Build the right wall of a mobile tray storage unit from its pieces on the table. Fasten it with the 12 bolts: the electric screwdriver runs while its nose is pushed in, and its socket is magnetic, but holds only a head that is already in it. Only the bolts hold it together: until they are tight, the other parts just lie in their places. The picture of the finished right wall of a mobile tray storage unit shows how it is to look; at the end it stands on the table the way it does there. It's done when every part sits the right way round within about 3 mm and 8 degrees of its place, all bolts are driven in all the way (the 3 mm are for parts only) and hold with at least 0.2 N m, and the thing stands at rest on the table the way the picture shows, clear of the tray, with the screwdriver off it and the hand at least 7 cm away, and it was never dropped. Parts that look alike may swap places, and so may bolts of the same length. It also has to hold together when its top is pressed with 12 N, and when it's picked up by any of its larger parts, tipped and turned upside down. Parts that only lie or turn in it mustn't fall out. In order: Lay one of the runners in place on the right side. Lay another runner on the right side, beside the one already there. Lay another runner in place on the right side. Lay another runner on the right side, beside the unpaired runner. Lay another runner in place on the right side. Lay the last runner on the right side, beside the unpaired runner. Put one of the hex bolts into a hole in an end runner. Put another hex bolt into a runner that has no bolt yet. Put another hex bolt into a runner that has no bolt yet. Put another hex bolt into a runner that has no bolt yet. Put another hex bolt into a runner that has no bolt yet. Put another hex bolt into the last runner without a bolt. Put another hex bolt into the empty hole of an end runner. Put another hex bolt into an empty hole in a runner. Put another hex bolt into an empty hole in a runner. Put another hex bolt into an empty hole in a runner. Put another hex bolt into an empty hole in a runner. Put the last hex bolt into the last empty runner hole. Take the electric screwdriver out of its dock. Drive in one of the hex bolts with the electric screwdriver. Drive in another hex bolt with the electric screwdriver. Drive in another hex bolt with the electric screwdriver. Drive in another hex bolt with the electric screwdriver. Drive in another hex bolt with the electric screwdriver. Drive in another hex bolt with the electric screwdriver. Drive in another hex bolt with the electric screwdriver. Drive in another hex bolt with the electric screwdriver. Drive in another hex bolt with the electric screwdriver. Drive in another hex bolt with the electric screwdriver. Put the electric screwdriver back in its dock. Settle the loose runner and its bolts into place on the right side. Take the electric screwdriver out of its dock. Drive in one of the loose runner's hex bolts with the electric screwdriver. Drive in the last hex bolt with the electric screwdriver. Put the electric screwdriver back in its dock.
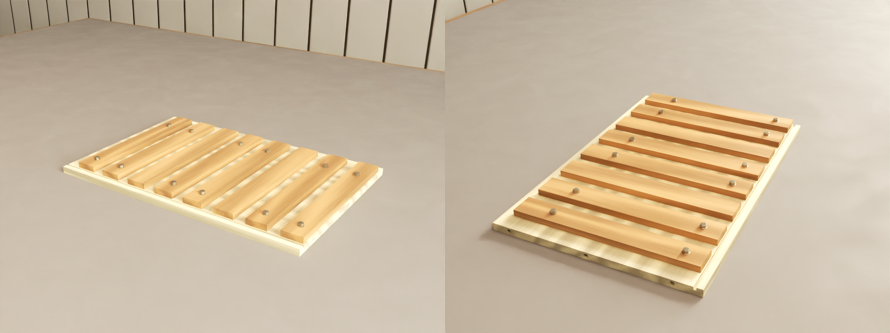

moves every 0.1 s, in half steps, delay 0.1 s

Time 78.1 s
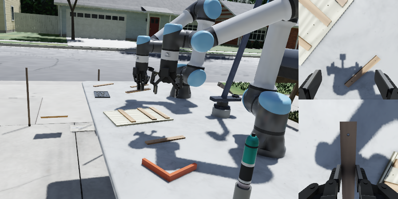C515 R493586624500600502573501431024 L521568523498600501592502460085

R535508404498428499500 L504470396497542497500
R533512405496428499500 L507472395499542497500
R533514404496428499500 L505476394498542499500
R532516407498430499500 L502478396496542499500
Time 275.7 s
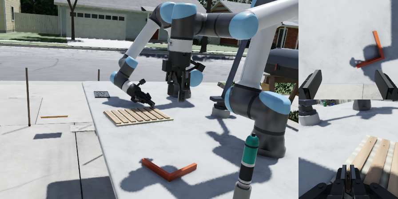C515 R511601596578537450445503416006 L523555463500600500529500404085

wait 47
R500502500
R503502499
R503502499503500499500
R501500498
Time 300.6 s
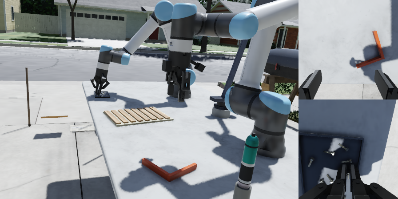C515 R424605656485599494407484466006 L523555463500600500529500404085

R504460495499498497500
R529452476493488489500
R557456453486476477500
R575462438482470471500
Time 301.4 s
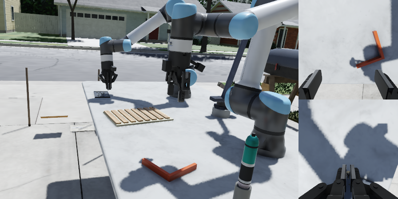C515 R446591638517596476419500442006 L523555463500600500529500404085

R588486430473472466500
R587490431473476466500
R588492430471478465500
R587496427471482465500
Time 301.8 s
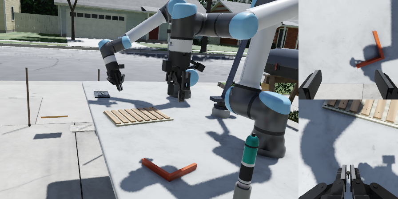C515 R465588623544583465432505427006 L523555463500600500529500404085

R586500429472484468500
R586504429472486468500
R586506429472490468500
R583512432474492471500
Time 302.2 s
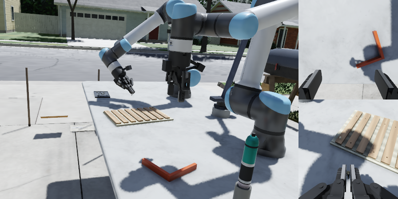C515 R483588607565563457442504419006 L523555463500600500529500404085

R579514437477496474500
R567516448480498477500
R553520458485498481500
R531526474491500489500
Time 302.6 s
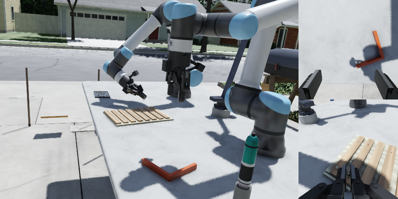C515 R499591595576543451446502416006 L523555463500600500529500404085

R514530488496500494500
R505528497
R502520501
R500514500
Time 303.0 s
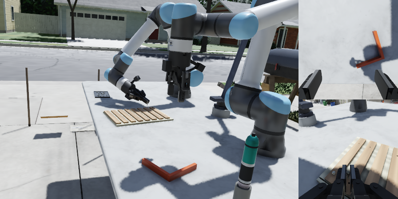C515 R502596592578538450446501416006 L523555463500600500529500404085

R498508499
R498506499
hold
hold
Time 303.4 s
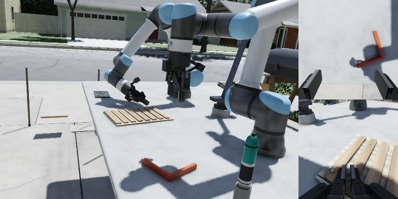C515 R502598592578538450446501416006 L523555463500600500529500404085

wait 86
R498502499
R498504499
R500506500
R500506500
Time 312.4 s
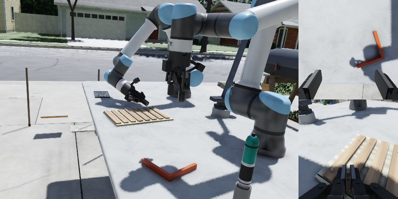C515 R502599592578538450446501416006 L523555463500600500529500404085

R500506500
R500504500
R500504500
R500504500
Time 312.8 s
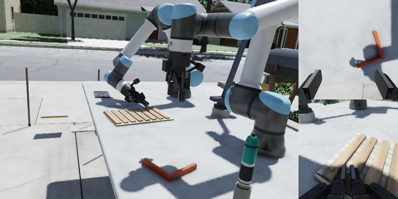C515 R502600592578538450446501416006 L523555463500600500529500404085

hold
R500502500
R500502500
R500502500
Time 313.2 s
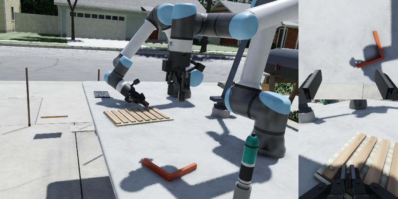C515 R502601592578538450446501416006 L523555463500600500529500404085

hold
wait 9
R500502500
R500502500500500500514
R500502500500500500513
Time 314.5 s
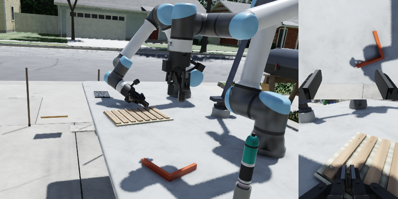C515 R502601592578538450446501416006 L523555463500600500529500404085

hold
hold
hold
hold
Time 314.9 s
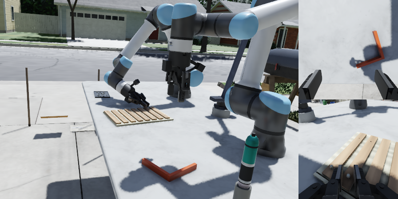C515 R502601592578538450446502416019 L523555463500600500529500404085

hold
hold
hold
hold
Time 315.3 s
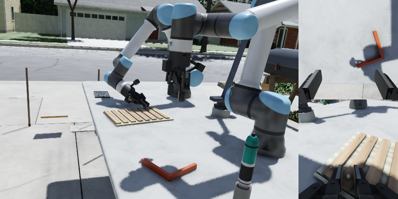C515 R502601592578538450446502416019 L523555463500600500529500404085

hold
hold
hold
hold
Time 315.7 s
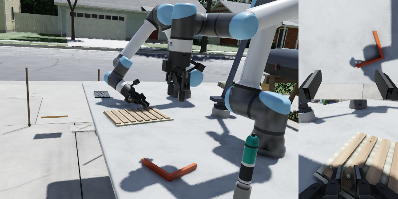C515 R502601592578538450446501416019 L523555463500600500529500404085

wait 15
R500490500
R500472500
R486460510503500503500
R462458532513500506500
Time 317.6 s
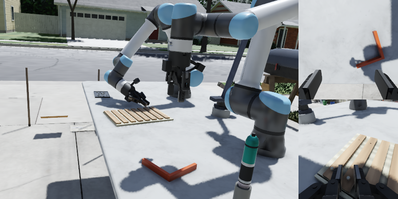C515 R502598592578538450446501416019 L523555463500600500529500404085

R441464552520500511513
R432474562525500514500
R427482565526500517500
R422486567528502517500
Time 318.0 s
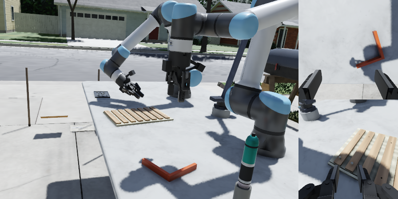C515 R491591602574550456445508417031 L523555463500600500529500404085

R422490567530504518500
R421492569532506519500
R422496567531508521500
R422502567531510521500
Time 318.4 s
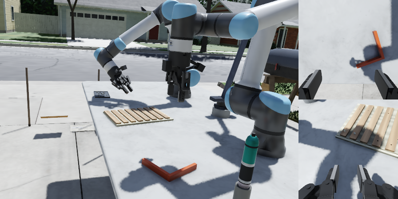C515 R474588617565568466440518422032 L523555463500600500529500404085

R422504567531512521500
R418506570532516523500
R418508570532518525500
R419512568532518525500
